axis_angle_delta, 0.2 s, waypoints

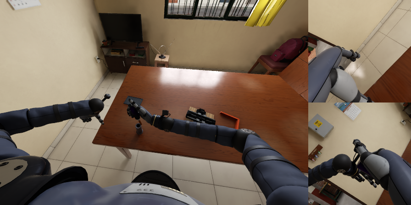R 378 201 260, -49 87 6, 87 48 8, 0, tips 66 95 78, 22 54 90, 5 51 86, -12 49 83, -29 54 82. L 401 450 108, -10 3 -99, -19 -98 -1, 96, tips 15 12 123, 24 -106 124, 7 -106 125, -10 -40 66, -22 -39 60. Base. Head 9 50. Camera 126 13 696, 63 10 -77, 16 -99 0

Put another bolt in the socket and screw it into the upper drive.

right position: 0.1 -0.1 0.8; rotation: -0.71 -0.70 -0.07 0.7; thumb: -0.2 0.1 0.1; index: 0.0 -0.2 -0.4; middle: 0.0 -0.1 -0.3; ring: 0.0 0.0 -0.2; little: 0.0 -0.1 -0.1
left position: 0.0 0.0 0.0; rotation: 0.81 -0.38 -0.44 0.1; thumb: 0.0 0.0 0.0; index: 0.0 -0.1 -0.1; middle: 0.0 0.0 0.0; ring: 0.0 0.0 0.0; little: 0.0 0.0 0.0
base: 0.0 0.0 0.0
head: -0.1 0.0
